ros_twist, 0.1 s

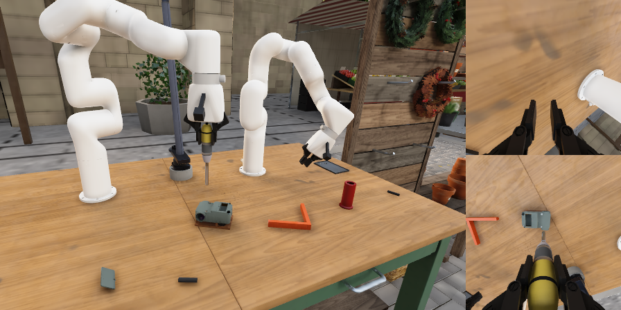R 354 3 279, -1 0 -100, -49 -87 0, 31. L 178 547 70, -27 -44 -85, -17 -85 50, 22. Camera 1054 -230 480, -86 39 -33, 41 91 3

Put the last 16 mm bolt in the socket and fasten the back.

right_twist: {linear: {x: -0.001, y: 0.001, z: 0.000}, angular: {x: 0.00, y: 0.00, z: 0.00}}
right_gripper: {position: 0.001}
left_twist: {linear: {x: -0.120, y: 0.192, z: -0.003}, angular: {x: 0.80, y: 0.22, z: 1.40}}
left_gripper: {position: 0.020}
